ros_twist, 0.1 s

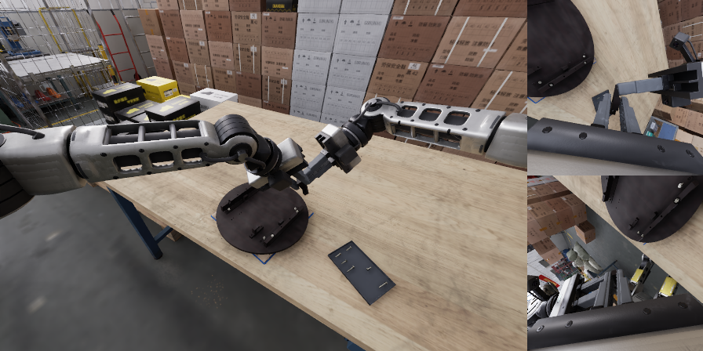R 470 -206 240, -16 78 -60, -15 -62 -77, 8. L 449 -178 247, 19 -67 -72, -19 -75 64, 17. Base. Head -13 40. Camera 123 -19 563, 75 -17 -64, -22 -97 0

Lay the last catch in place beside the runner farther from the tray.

right_twist: {linear: {x: 0.000, y: 0.000, z: 0.000}, angular: {x: 0.00, y: 0.00, z: 0.00}}
right_gripper: {position: 0.004}
left_twist: {linear: {x: 0.008, y: 0.002, z: -0.003}, angular: {x: 0.00, y: 0.00, z: 0.00}}
left_gripper: {position: 0.009}
cmd_vel: {linear: {x: 0.000, y: 0.000}, angular: {z: 0.00}}
head: {pan: 0.00, tilt: 0.00}
